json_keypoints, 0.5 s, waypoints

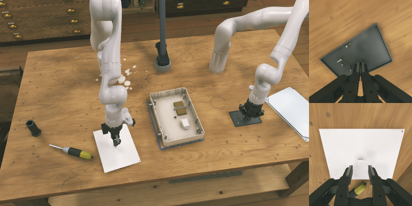R 522 -317 81, 2 -11 -99, 97 23 0, 39. L 461 374 29, 3 -2 -100, 47 88 0, 2. Camera 1148 -214 1131, -61 8 -79, 14 99 0
{"right": {"points": [519.2, -303.2, 200.1, 493.5, -323.4, 80.9, 550.4, -309.8, 80.7]}, "left": {"points": [457.6, 376.2, 148.9, 466.7, 384.1, 29.0, 456.3, 364.7, 29.0]}}

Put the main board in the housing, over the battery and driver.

{"right": {"points": [519.5, -306.9, 158.1, 494.1, -326.0, 38.7, 551.1, -312.5, 38.8]}, "left": {"points": [457.5, 376.2, 149.0, 466.2, 383.3, 29.1, 456.7, 365.7, 29.0]}}
